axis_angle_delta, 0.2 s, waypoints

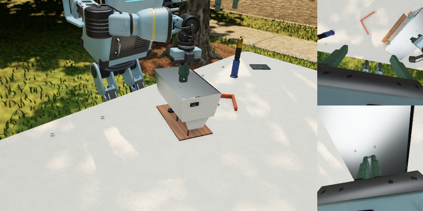R 538 -98 204, 1 -5 -100, 37 93 -4, 8. L 509 169 443, -1 -1 -100, 0 -100 1, 110. Base. Camera 1162 -787 620, -64 58 -51, 66 75 1

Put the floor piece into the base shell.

right position: 0.0 0.2 0.2; rotation: -0.72 -0.52 0.46 0.4; gripper: 0.0
left position: -0.1 0.0 0.0
